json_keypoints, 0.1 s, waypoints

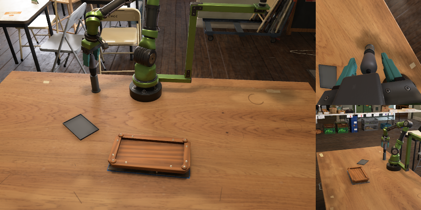R -1 -268 182, -9 -20 -98, -91 42 0, 62. Camera 1166 121 830, -79 -4 -61, -6 100 1
{"arm": {"points": [9.8, -243.7, 298.8, 35.8, -285.0, 181.8, -38.4, -250.5, 181.8]}}

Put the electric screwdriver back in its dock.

{"arm": {"points": [8.4, -245.9, 311.2, 35.2, -286.5, 194.1, -39.2, -252.5, 193.9]}}
